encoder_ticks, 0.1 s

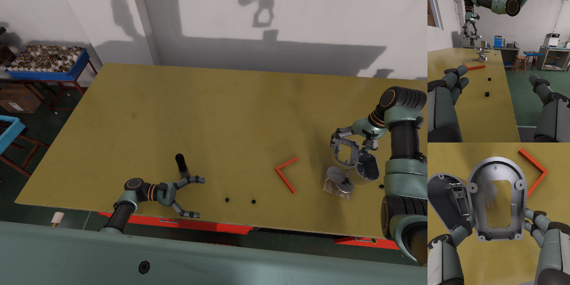R joints 30 30 71 29 -105 -77, 539 -457 215, -2 4 -100, 37 93 3, 79, tips 0 -48 146, 12 48 146, -12 48 147. L joints -8 10 71 99 -93 -27, 322 81 138, 0 -100 0, -100 0 0, 108, tips 0 63 146, 12 -62 147, -12 -62 147. Torso joints 836. Base. Camera 123 5 824, 54 5 -84, 10 -100 0
2391,2394,2861,2372,850,1166,79,0,-48,146,12,48,146,-12,48,147,1956,2160,2851,3177,984,1737,108,0,63,146,12,-62,147,-12,-62,147,836,0,0,2048

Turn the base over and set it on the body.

2391,2399,2864,2359,864,1150,65,0,-24,143,12,30,145,-12,30,146,1956,2161,2850,3178,984,1737,109,0,64,145,12,-63,147,-12,-63,147,836,0,0,2048
